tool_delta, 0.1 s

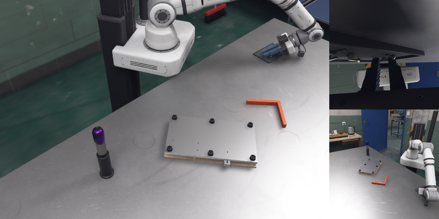R 485 873 1259, -85 52 -1, 1 0 -100, 13. Base. Camera 1651, 0 71 71, 100 0 0

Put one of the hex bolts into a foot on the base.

R500500500500500500496
